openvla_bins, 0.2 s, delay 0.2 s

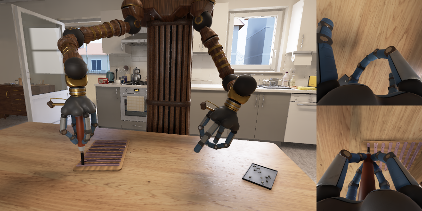R -312 136 730, -1 98 20, 69 -14 71, 22, tips 0 -24 177, 19 0 178, 0 17 178, -21 1 177. L 206 167 750, -44 87 23, -72 -50 49, 0, tips 0 7 162, 126 0 172, 1 -8 162, -126 0 172. Base. Camera 408, 1 -98 -20

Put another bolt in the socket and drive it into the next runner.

128 128 128 128 128 128 10 128 128 128 128 128 128 128 128 128 128 128 128 110 122 132 116 149 144 0 128 128 128 128 128 128 128 128 128 128 128 128 128 128 128
